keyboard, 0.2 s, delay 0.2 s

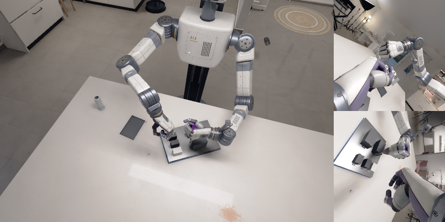R -12 804 394, -26 86 -43, 97 24 -11, 3, tips 18 33 106, 18 60 108, 6 43 74, -10 40 66, -21 39 59. L 102 791 485, -69 -1 73, 72 16 68, 0, tips 36 -65 102, 20 -36 70, 5 -34 70, -9 -29 68, -21 -28 67. Base. Camera 1784, 2 83 56, 100 -2 0

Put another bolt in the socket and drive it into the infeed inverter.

L> f1
